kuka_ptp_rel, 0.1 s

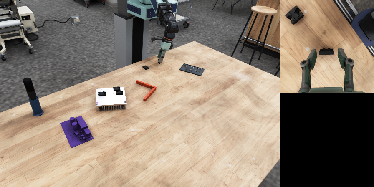R joints 23 71 16 15 -14 -75 -71, 440 -229 33, -15 -20 -97, -79 62 0, 56. Torso joints 685. Base. Camera 1339 -1187 723, -59 52 -61, 64 77 4

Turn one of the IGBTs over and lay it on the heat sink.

PTP_REL {A1 2.39, A2 -0.10, A3 -1.6, A4 -1.6, A5 4.51, A6 0.90, A7 -3.85}
